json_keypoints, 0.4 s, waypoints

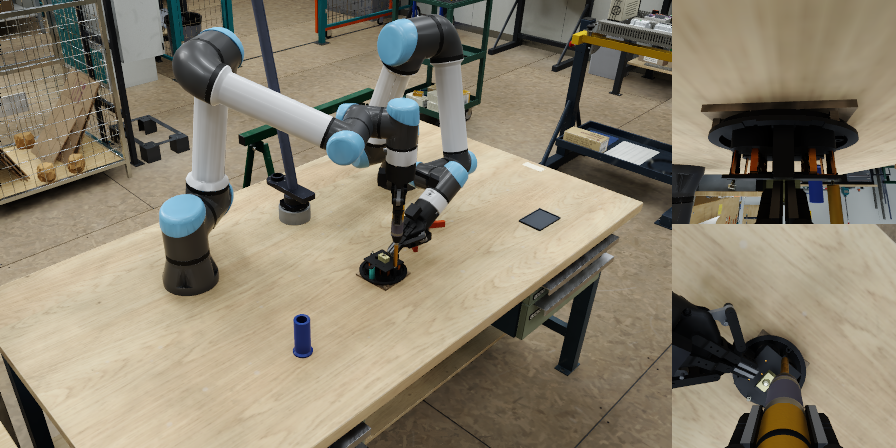R 445 -24 217, -1 1 -100, 64 -77 -1, 30. L 404 23 71, -2 -85 -53, 100 -2 0, 2. Camera 1393 -1133 1067, -62 59 -52, 68 73 0
{"right": {"points": [445.5, -24.9, 336.9, 428.6, -4.6, 217.2, 460.8, -43.0, 216.7]}, "left": {"points": [406.0, 124.9, 133.7, 414.4, 22.6, 70.6, 392.9, 23.1, 70.6]}}

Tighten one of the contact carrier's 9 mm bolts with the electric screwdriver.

{"right": {"points": [444.5, -25.7, 332.0, 437.6, -17.3, 212.0, 450.5, -32.8, 211.9]}, "left": {"points": [406.3, 124.4, 132.0, 415.4, 22.3, 68.5, 392.2, 23.0, 68.3]}}
